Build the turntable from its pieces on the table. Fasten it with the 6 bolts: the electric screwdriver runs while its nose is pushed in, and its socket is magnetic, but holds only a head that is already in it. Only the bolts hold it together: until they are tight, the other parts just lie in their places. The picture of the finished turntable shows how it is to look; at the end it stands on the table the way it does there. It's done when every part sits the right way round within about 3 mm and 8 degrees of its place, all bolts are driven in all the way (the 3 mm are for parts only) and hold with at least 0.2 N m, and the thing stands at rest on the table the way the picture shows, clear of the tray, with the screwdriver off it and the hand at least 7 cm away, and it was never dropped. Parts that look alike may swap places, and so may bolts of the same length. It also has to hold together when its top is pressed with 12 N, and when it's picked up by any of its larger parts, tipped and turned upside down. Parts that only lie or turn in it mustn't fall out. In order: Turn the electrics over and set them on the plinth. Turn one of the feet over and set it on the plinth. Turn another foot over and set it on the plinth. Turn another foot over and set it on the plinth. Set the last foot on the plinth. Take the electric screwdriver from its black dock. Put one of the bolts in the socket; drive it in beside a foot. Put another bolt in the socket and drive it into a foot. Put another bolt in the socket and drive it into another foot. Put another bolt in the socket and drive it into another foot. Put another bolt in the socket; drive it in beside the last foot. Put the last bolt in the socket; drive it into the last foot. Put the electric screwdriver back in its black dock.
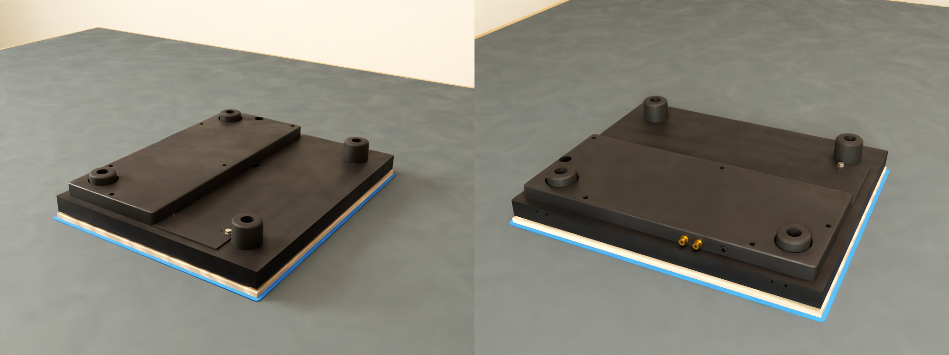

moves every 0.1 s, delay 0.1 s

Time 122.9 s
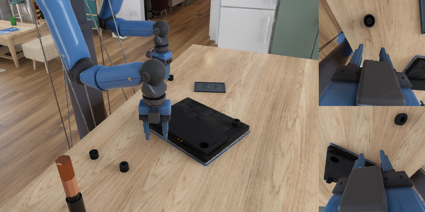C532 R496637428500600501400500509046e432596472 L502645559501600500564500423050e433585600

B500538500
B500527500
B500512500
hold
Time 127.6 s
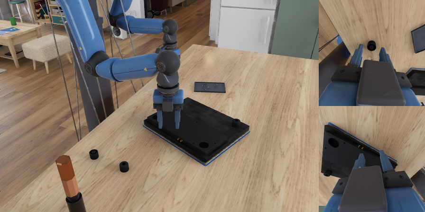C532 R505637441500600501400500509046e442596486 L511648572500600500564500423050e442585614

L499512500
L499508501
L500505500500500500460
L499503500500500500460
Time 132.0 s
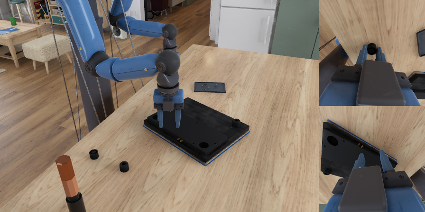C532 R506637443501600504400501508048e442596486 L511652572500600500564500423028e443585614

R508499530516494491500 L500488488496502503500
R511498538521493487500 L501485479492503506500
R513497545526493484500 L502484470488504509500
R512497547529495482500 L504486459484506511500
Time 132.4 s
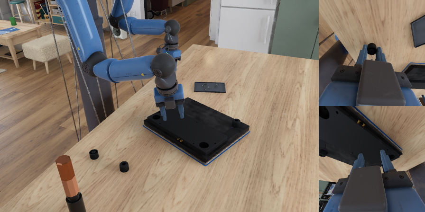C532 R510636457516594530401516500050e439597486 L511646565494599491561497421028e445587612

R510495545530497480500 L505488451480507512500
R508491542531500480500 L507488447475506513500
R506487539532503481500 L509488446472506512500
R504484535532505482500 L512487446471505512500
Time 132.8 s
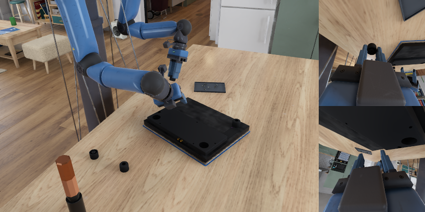C532 R515633476538564567410543511050e433598489 L513641543474589462555481419028e455594603

R502481532532506483500 L515485447469503512500
R500481528529505485500 L516483449468502514500
R499483523525504488500 L514481452468501515500
R500487516519503492500 L510479457469501517500
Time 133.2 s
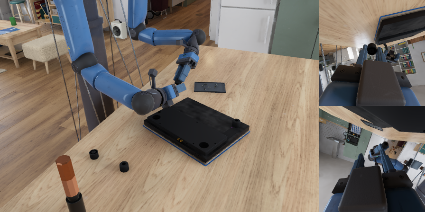C532 R516625490554518582424552539050e427599494 L519634520456556430557457430028e469598595

R500491511513502495500 L505479462472502518500
R499495507508501497500 L502480468476502516500
R499498504 L500482475481502514500
L498487483487502510500
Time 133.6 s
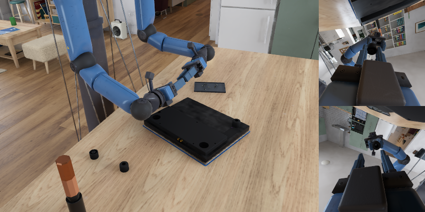C532 R516622494557500582429550550050e425599497 L521625505445513418568449447028e482599589

L497492490492502506500
L498496496496501503500
hold
L500500500
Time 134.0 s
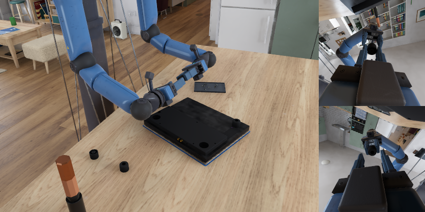C532 R516622494557500582429550550050e425599497 L520622501443500418571449451028e486599587

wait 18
R501500501
R502500504
R505500508
R508500511
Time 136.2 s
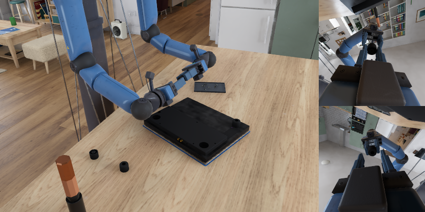C532 R516622495557500582429550550050e425599497 L520622501443500418571450450028e486599587

R507500511
R504500508
R502500504500501500460
R501500502500500500460
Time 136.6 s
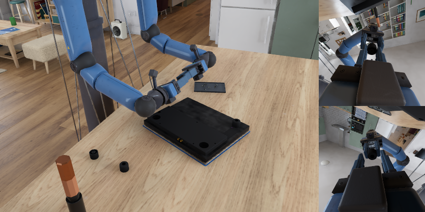C532 R519622499557500582429550549050e425599497 L520622501443500418571450450028e486599587

R501500501500500500460
R501500501
R500500501500500500460
hold
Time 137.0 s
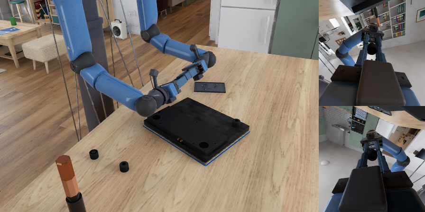C532 R520622500557500582429550550028e425599498 L521622501443500418571449451028e486599587

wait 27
L500500500500500500518
hold
hold
hold
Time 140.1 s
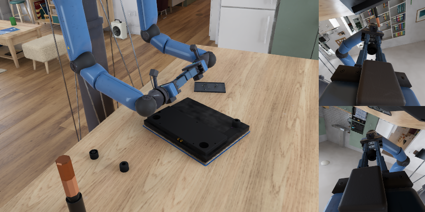C532 R520622500557500582429550550028e425599498 L520622501443500418571449451031e486599587

hold
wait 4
L501499502
L502499504
L504500507501501500500
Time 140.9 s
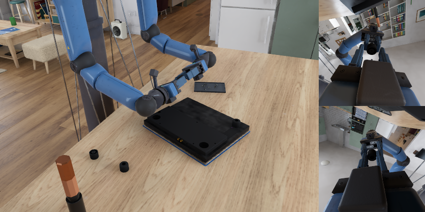C532 R520622500557500582429550550028e425599498 L521622502443500418571449451046e486599587

R499500499 L507502509502501499500
R499502495498500500500 L508504509506502496500
R500504490496500501500 L508506508510504494500
R502506483491500503500 L508509505515506491500
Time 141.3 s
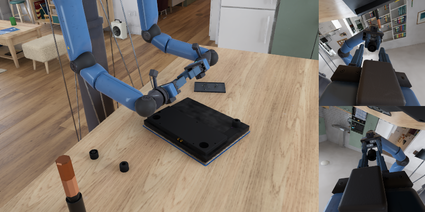C532 R519623499557501582429550549028e425599497 L523623505441505419568450447046e487599586

R505509476485499504500 L507513501520508487500
R508513467479498506500 L505515499524509484500
R510516460475498508500 L505516498527509483500
R514517455472496510500 L505515498529507482500
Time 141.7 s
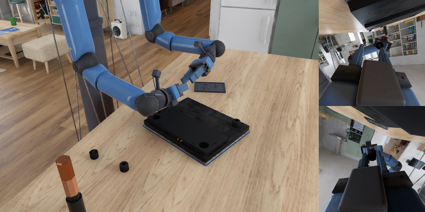C532 R521627488555522580425555537028e430599493 L526628506437538433552457427046e492599583

R516515452470495512500 L507513499529505481500
R517511451469494513500 L508511500528502479500
R516506452470494515500 L508509501527500478500
R514503451471495517500 L507507501524498477500
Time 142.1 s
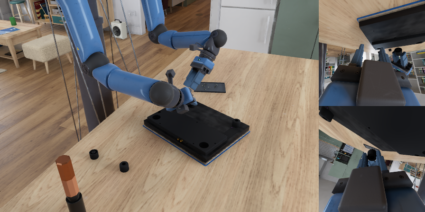C532 R528633467542563565414550507028e442595482 L528634505450578463536480409046e496598578

R513501449471496517500 L508505500521496476500
R510501449472498517500 L507503501517495478500
R506503450473500516500 L506501501513495481500
R503505457476500514500 L505501501508496485500
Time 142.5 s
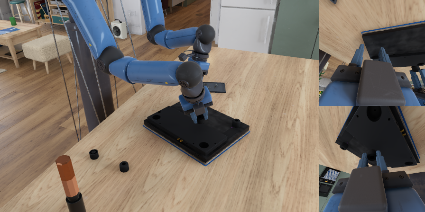C532 R533634445518592533404524485028e458587473 L531637505482598491537498407046e495597573

R502505465480501511500 L503500500504497490500
R501505475486501507500 L501500501502498495500
R500505483491501504500
R500503491495500502500
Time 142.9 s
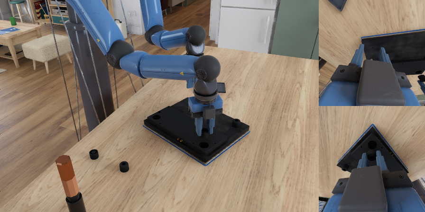C532 R534636429502600505402503482028e466582470 L533637505499600499542499409046e493598573

R499501497
hold
hold
hold
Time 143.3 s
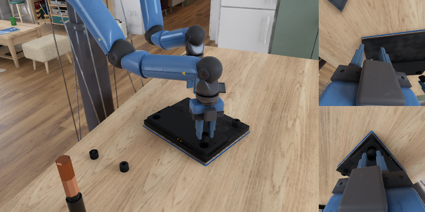C532 R534637426500600500402500482028e467581470 L533637505499600499542499409046e493598573

hold
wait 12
R500501500
R500503500
R500505500
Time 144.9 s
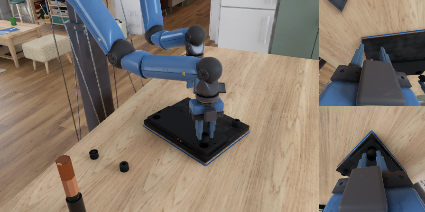C532 R534638426500600501402500482028e467581470 L533637505499600498542499409046e493598573

R500506500
R500507500
R500507500
R500506500
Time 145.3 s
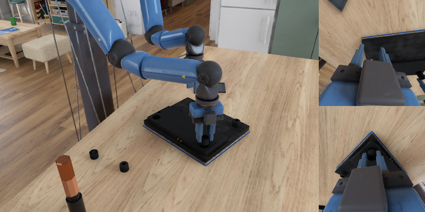C532 R534641426500600501402500482028e467581470 L533637505499600498542499409046e493598573

R500506500
R500506500
R500506501
R500506501
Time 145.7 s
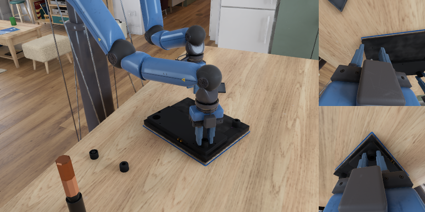C532 R534644426500600501402500482028e467581470 L533637505499600498542499409046e493598573

R500507500
R500506500
R500506500
R500506500
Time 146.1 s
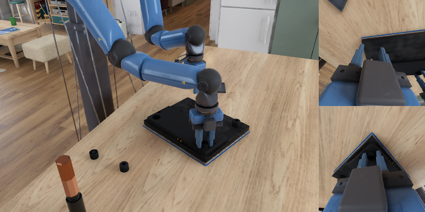C532 R534646426500600501402500482028e467581470 L533637505499600498542499409046e493598573

R500500500
hold
hold
hold
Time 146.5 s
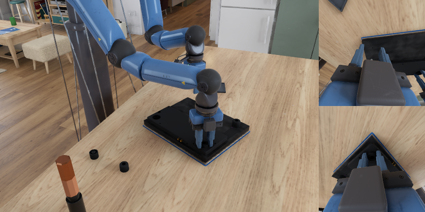C532 R534646426500600501402500482028e467581470 L533637505499600498542499409046e493598573

hold
hold
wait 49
R500500500500500500515
hold
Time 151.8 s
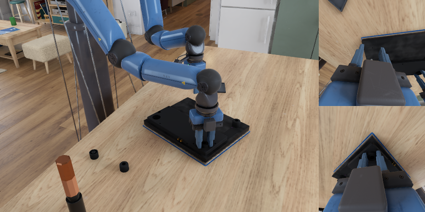C532 R534646426500600501402500482028e467581470 L533637505499600498542499409046e493598573

hold
hold
hold
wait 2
R500498500
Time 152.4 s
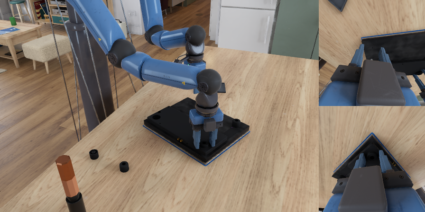C532 R534647426500600501402500482043e467581470 L533637505499600498542499409046e493598573

R500496501
R500493500
R500490500
R500487500
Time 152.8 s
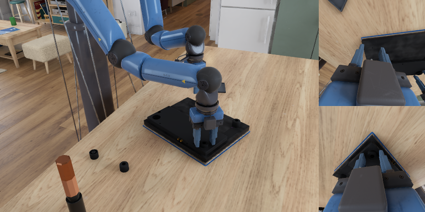C532 R534644426500600501402500482043e467581470 L533637505499600498542499409046e493598573

R499486500
R499488500
R499490500
R500494500
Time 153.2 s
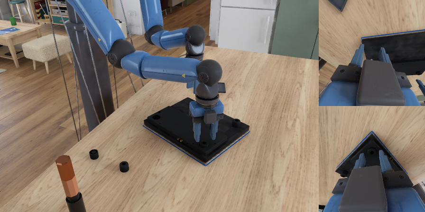C532 R534639426500600501402500482043e467581470 L533637505499600498542499409046e493598573

hold
hold
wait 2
L500499500
R500496501 L500496500
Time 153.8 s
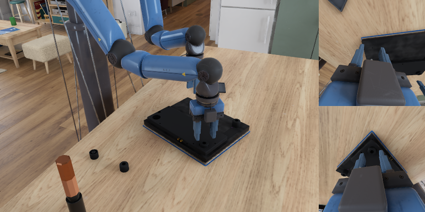C532 R534638426500600501402500482043e467581470 L533637505499600498542499409046e493598573

R500490501e500490500 L500490500e500490500
R500483500e500481500 L500483500e500481501
R500478500e500475500 L499478501e500476501
R499474500e500473500 L499475501e500473501
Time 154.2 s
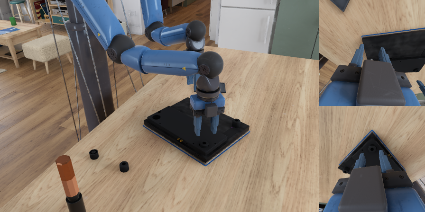C532 R534632426500600501402500482043e467577470 L533632505499600498542499409046e493593573

R499470500e500469500 L500470500e500469500
R500468500e499464500 L500468500e500464500
R500467500e499460501 L500467500e499459502
R500466500e498456501 L500467500e499455502
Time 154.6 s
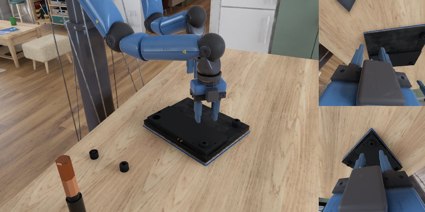C532 R534619426499600501402500482043e468567470 L533618505499600498541499409046e493583572

R499468501e498453502 L500468500e498451503
R499471501e497452502 L500471500e497450504
R499475501e496453502 L500475500e497451505
R499481501e496456503 L500480500e496454506
